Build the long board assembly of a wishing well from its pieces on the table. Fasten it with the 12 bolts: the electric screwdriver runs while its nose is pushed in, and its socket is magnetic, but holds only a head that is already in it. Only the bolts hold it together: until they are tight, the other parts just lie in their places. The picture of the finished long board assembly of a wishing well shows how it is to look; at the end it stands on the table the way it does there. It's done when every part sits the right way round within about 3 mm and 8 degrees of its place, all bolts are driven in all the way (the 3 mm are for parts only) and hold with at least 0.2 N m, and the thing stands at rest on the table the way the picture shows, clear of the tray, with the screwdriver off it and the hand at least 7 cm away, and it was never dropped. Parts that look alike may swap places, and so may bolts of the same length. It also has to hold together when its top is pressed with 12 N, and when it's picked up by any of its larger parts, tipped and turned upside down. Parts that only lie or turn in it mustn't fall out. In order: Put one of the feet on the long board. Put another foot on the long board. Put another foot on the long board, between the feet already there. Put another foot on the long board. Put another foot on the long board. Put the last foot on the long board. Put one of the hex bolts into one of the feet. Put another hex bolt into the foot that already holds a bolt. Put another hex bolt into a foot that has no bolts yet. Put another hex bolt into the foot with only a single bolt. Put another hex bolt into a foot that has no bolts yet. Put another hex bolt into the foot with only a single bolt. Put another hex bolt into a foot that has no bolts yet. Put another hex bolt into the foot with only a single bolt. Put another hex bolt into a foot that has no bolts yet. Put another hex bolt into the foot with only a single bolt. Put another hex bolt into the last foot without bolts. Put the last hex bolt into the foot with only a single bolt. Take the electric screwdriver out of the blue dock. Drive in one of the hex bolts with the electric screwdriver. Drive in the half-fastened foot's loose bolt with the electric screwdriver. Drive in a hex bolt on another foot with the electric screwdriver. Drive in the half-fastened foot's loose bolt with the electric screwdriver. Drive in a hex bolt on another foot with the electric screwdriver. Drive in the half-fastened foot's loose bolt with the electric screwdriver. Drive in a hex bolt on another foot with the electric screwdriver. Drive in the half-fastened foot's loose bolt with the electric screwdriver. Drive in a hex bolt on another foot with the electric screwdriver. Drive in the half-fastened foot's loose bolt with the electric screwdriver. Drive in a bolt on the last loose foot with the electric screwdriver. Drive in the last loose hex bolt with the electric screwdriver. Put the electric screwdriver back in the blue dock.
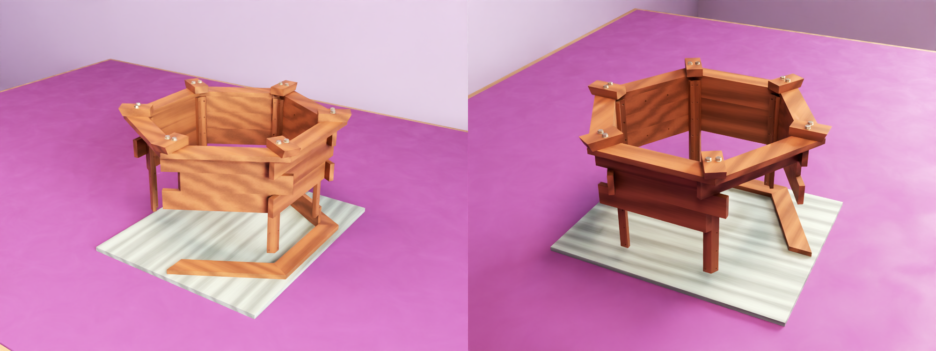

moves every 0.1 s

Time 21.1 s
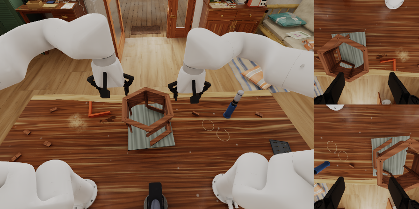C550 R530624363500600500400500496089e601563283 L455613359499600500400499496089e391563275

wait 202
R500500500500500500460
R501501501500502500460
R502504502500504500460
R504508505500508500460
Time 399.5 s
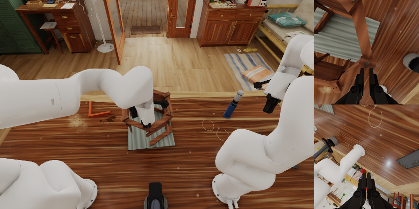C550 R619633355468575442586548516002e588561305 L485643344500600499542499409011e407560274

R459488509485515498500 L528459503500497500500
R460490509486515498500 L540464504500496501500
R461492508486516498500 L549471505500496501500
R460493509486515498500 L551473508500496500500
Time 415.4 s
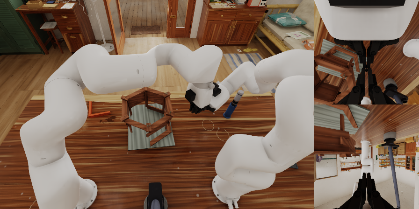C550 R544642360420531449554500416002e582561308 L539635356500600499554499416006e445570305

R503500502 L497498498
R508499505 L493495496
R516496509502498500500 L481489497
R523490512504496500500 L468486502
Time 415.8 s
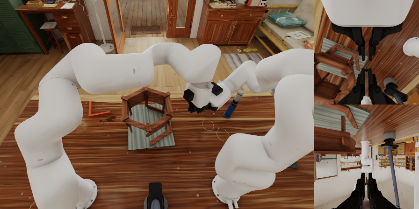C550 R548641362420531448555501416008e583562309 L535633355500600499554499416006e442568303

R528482510508491501500 L458486515
R532477506511487502500 L455490526
R535476502513485502500 L455496535
R539480500514485502500 L458498538
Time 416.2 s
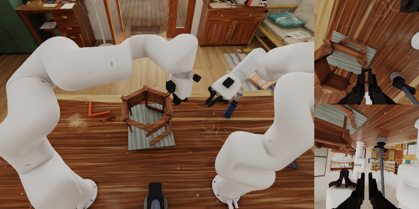C550 R560633365428538442566513426008e585562311 L518628364501600499554499416006e433563299

R541484497514485503500 L459501540
R542488495514485503500 L460501543
R544492494514484502500 L462502544
R543495495514484502500 L464504544
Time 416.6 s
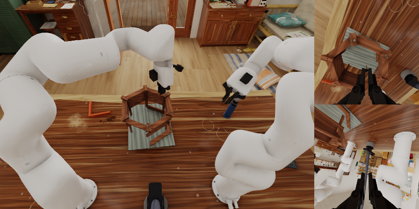C550 R577627363439548437579529446008e586563312 L501629381501600499554499416006e430563302

R544499494513484502500 L465508544
R546500493514484502500 L464510546
R545502492514484502500 L466515544
R544504491514485502500 L469521541501500500500
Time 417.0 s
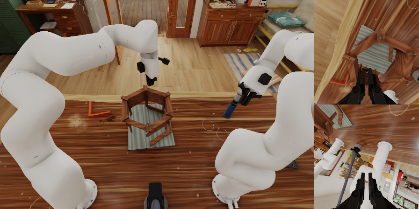C550 R596627361451559436586541471008e588563311 L487633399500600499554499416006e430566309

R542507492514485502500 L477528531
R544509492514485501500 L486531521
R544511491514484501500 L494524510
R542511489514484502500 L497513503
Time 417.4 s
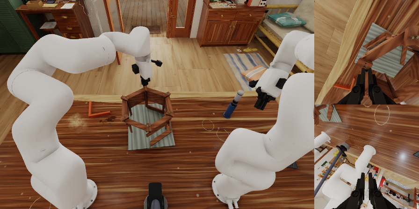C550 R613631357462569439588547497008e589562309 L480644409500600499554499416006e431569315

R542512489514485502500 L499503500
R541516490514485501500 L500501499
R540518492515485501500
R539518492515485502500
